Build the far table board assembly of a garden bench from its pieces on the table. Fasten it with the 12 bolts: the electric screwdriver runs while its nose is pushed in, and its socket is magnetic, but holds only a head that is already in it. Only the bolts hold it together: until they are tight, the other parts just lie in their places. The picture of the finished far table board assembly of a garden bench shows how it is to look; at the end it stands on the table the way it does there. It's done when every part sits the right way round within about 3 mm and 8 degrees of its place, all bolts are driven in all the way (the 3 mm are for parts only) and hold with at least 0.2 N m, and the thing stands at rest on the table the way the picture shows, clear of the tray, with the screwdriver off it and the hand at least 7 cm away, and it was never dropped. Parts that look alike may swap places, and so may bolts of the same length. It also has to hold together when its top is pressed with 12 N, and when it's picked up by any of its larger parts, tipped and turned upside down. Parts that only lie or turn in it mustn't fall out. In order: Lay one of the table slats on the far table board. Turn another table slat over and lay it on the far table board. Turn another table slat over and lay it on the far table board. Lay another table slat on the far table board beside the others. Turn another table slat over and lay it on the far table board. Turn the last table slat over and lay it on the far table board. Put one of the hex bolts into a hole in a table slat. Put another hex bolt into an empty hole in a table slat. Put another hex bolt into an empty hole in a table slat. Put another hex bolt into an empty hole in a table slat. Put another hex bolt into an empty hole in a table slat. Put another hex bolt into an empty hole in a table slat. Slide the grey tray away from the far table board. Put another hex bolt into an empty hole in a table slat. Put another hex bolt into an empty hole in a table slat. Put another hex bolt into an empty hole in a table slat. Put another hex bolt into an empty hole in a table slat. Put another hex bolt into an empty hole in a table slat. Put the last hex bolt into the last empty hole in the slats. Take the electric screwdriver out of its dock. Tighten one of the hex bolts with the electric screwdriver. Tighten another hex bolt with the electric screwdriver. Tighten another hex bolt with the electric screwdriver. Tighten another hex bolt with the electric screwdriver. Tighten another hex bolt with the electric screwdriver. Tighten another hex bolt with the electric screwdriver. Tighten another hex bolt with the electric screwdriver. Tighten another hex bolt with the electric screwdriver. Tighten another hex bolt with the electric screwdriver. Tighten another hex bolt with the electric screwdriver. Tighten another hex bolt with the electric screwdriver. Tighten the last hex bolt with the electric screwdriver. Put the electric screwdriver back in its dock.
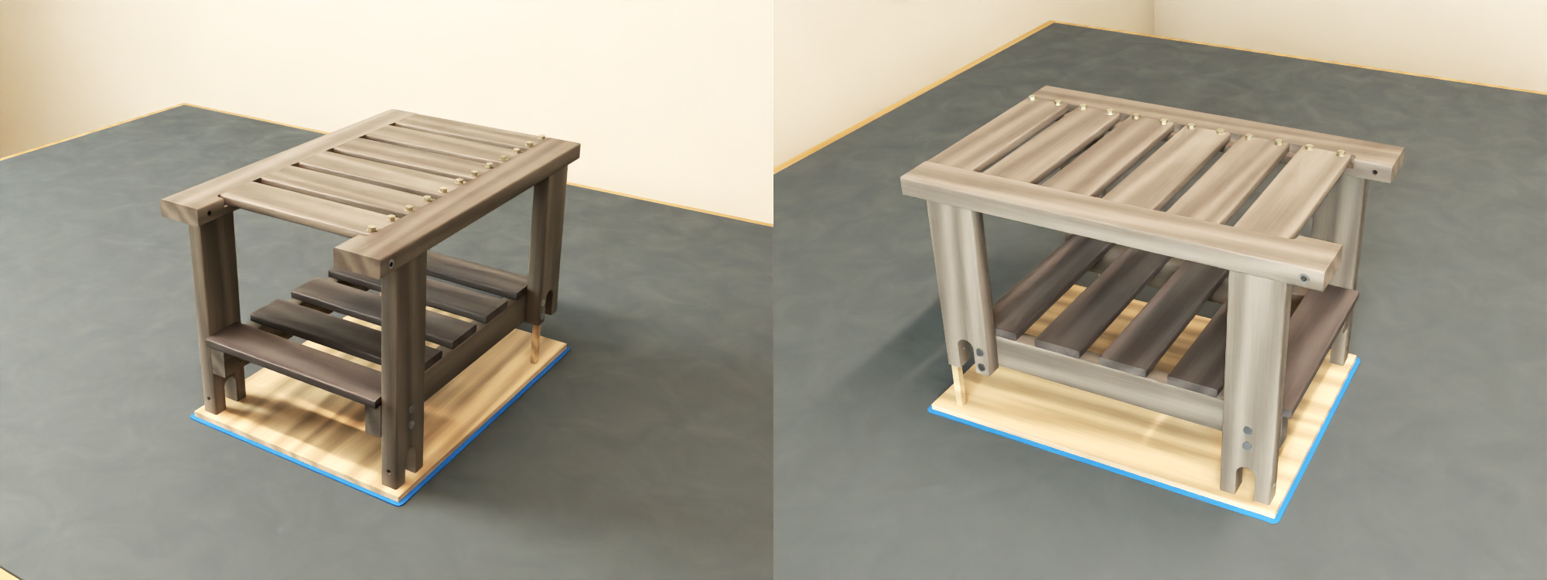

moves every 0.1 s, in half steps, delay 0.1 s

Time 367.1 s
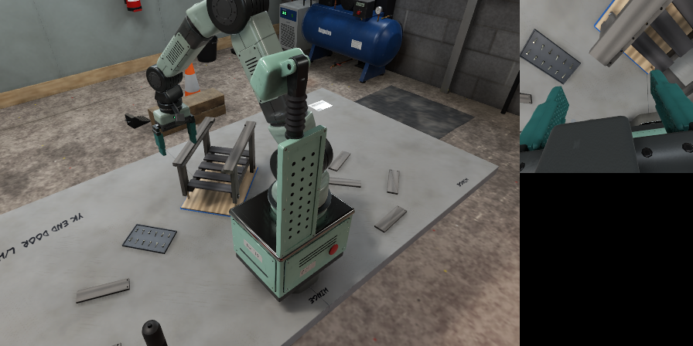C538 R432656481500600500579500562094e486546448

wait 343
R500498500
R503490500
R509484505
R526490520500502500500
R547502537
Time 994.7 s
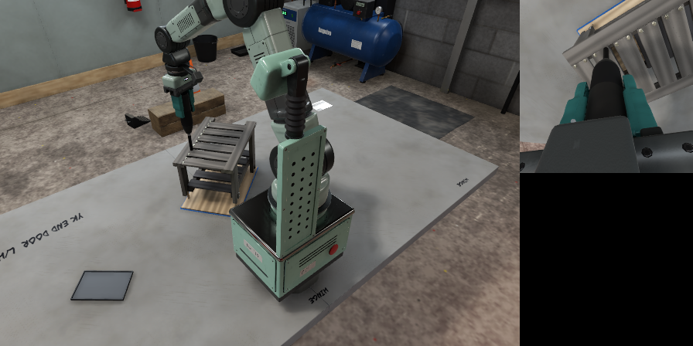C538 R438636500500600500553500585037e494544453

hold
hold
hold
hold
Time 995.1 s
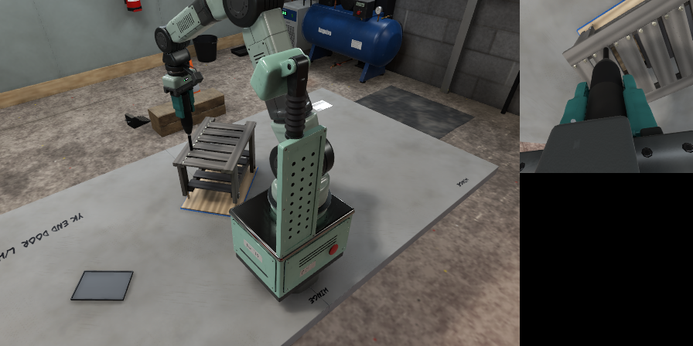C538 R438637500500600500553500585037e494544453

R500508500
hold
hold
hold
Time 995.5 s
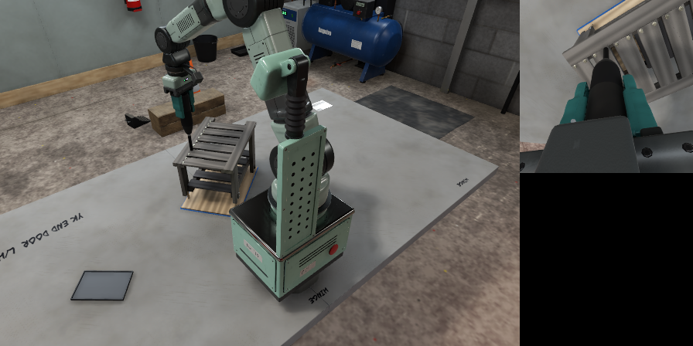C538 R438637500500600500553500585037e494544453

hold
hold
hold
hold
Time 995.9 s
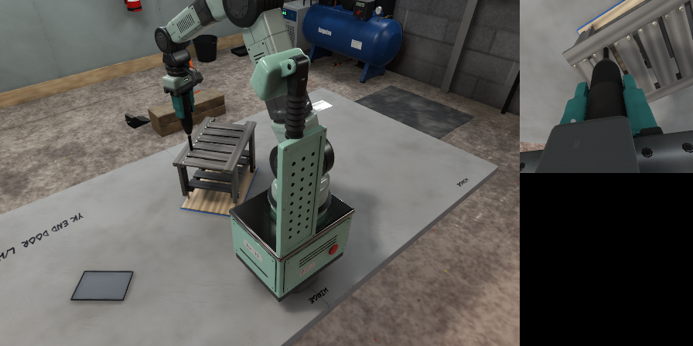C538 R438637500500600500553500585037e494544453

hold
hold
hold
hold
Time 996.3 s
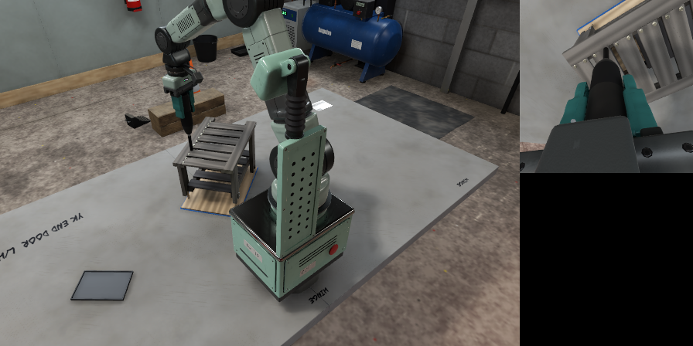C538 R438637500500600500553500585037e494544453

hold
hold
hold
hold
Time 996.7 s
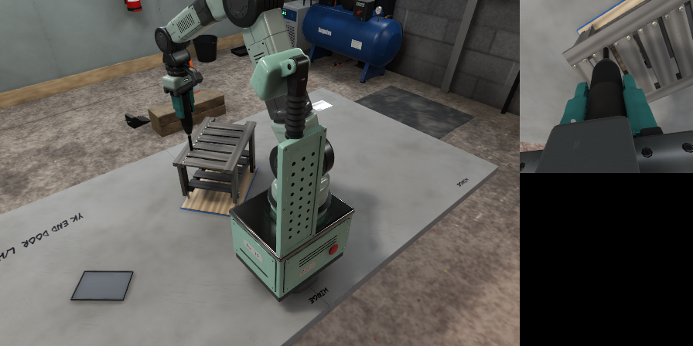C538 R438637500500600500553500585037e494544453

hold
hold
hold
hold
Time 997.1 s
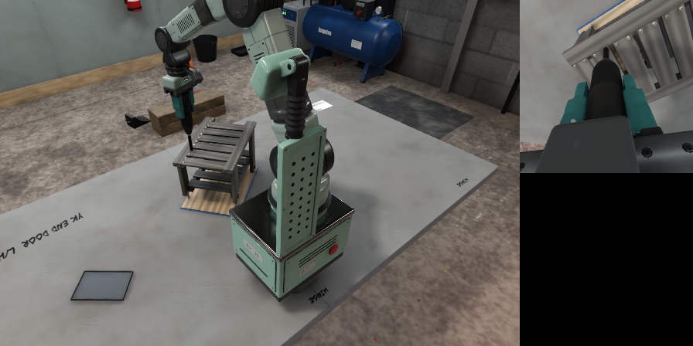C538 R438637500500600500553500585037e494544453

hold
hold
hold
hold
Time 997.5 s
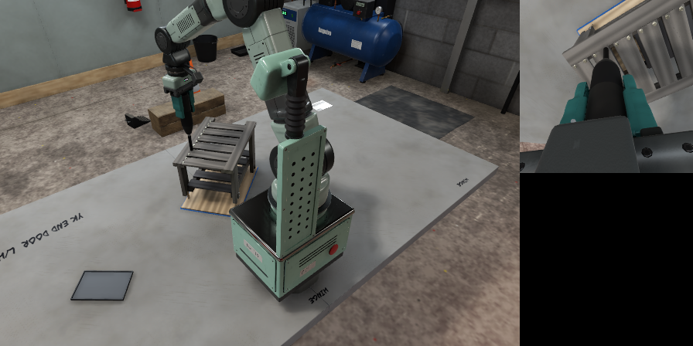C538 R438637500500600500553500585037e494544453

hold
hold
hold
hold
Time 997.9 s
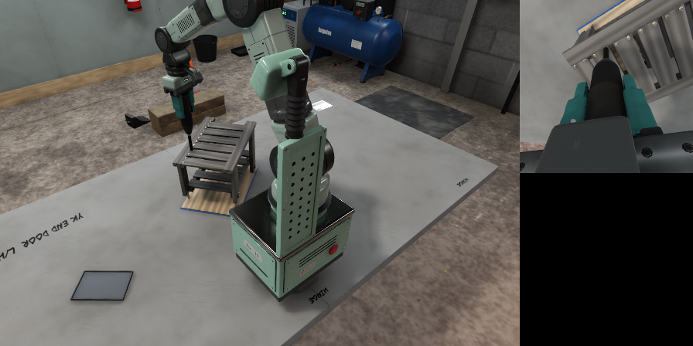C538 R438637500500600500553500585037e494544453

R500504500
R500492500
R500480500
R501476502
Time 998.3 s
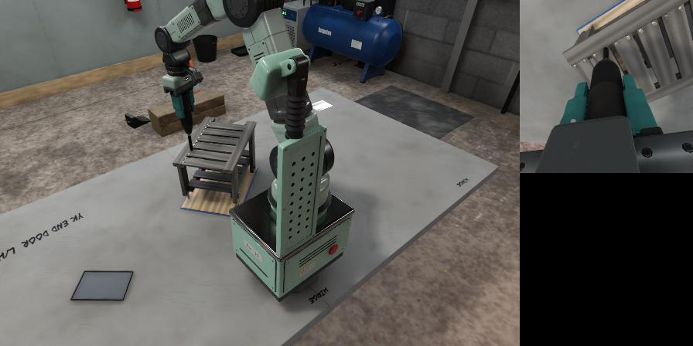C538 R438636500500600500553500585037e494544452

R503474508
R505480519
R506490528
R507500522
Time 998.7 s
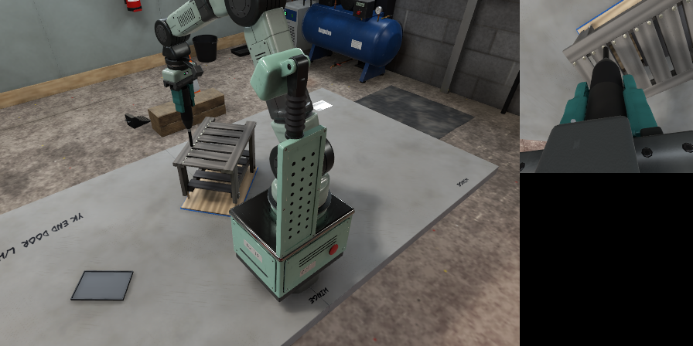C538 R438632502500600500553500585037e495544452

R504504515
R501504507
R501504502
R502504499
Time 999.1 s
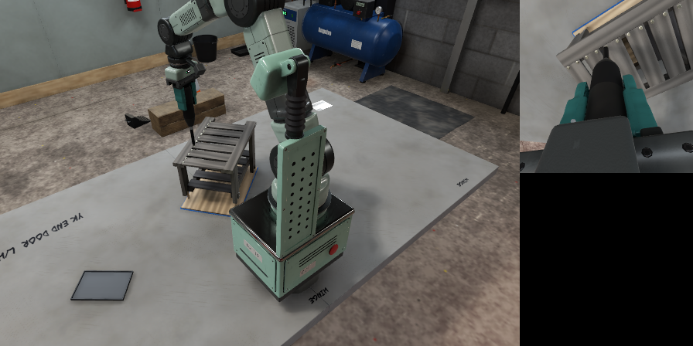C538 R439633505500600500553500585037e494545454

R500504500
R498502501
R500504500
R500506500
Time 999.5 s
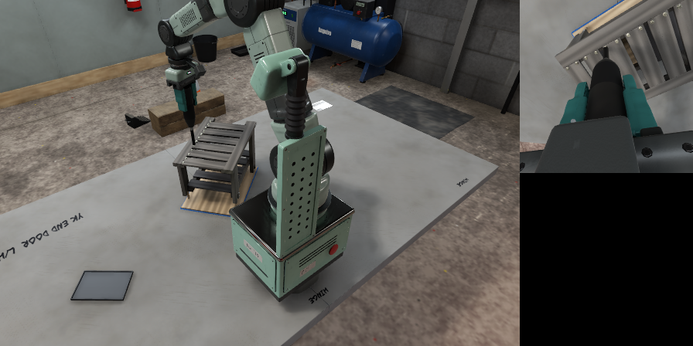C538 R439634505500600500553500585037e494545454

R500506500
R498506501
R498506501
R500508500
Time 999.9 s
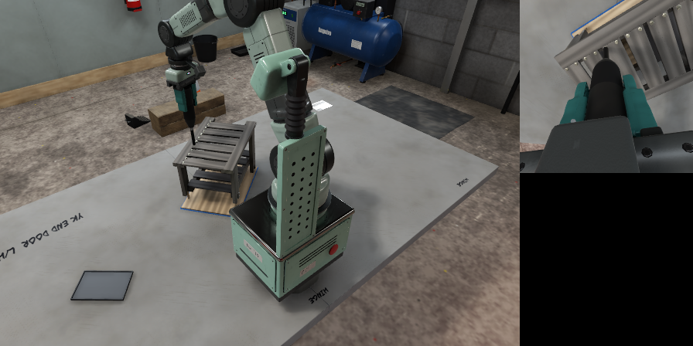C538 R439634506500600500553499585037e494545454

R502510499
hold
R502510499
R500510497
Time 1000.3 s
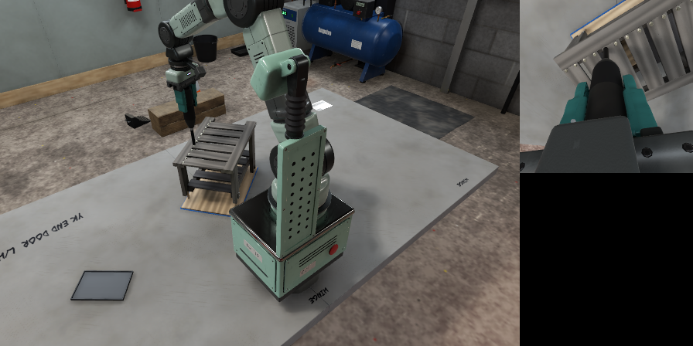C538 R439635506500600501553499585037e494545455

R500510500
hold
hold
hold
